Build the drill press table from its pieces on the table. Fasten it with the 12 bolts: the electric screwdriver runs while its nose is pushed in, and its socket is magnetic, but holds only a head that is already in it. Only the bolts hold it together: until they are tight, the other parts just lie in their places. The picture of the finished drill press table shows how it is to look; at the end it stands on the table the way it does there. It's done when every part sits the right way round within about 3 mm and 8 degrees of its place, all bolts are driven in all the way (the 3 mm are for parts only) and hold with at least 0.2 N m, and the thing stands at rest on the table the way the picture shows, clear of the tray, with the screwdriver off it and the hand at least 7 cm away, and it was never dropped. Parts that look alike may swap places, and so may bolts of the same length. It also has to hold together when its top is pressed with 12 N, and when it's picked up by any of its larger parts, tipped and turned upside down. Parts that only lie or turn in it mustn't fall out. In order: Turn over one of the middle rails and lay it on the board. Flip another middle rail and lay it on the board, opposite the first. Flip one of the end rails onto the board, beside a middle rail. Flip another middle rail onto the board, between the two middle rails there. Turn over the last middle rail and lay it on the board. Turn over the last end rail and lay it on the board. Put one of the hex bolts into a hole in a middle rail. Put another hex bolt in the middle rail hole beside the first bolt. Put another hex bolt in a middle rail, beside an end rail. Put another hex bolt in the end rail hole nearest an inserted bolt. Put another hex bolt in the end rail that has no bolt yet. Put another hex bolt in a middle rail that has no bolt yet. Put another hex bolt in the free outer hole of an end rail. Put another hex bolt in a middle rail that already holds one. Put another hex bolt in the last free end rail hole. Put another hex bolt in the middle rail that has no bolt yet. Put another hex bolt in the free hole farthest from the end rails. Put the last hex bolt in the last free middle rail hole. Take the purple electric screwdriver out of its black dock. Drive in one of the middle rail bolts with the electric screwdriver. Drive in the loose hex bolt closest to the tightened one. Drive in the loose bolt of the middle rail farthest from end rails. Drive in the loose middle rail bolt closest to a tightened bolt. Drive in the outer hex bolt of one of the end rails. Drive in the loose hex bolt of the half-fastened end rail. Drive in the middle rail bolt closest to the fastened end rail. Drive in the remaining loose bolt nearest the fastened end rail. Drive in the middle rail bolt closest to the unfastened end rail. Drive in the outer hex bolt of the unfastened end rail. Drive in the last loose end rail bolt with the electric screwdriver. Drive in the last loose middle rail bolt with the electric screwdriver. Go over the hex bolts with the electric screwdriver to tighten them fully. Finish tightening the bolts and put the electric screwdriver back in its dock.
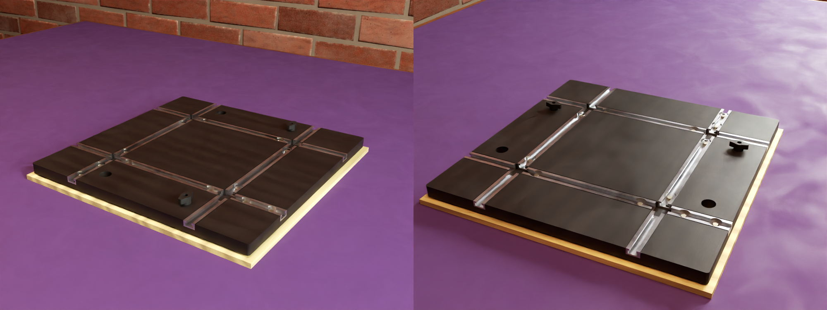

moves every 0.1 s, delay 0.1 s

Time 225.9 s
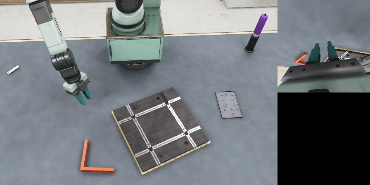C554 R436748424525595480564500577026e408627483

R454500513497516497500e483514548
R455500514496516497500
R456500516496516497500
R456499518496516498500
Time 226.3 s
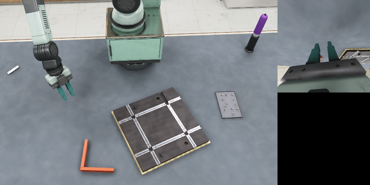C554 R416748430523592469581500559026e402633504

R456500520496516498500
R457501520496516498500
R459502521496516498500
R458502524496516498500
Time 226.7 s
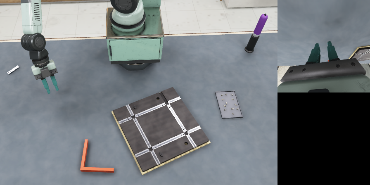C554 R397748440517589458593500537026e401639521

R461501524495516499500
R460500525495517500500
R462500525495517499500
R463501525495516499500
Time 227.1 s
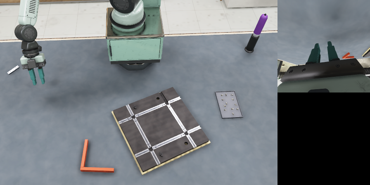C554 R382748449508586450599500516026e403643532

R465502526496516500500e507514527
R465501527495517501500
R466501527495517501500
R468502529495517501500
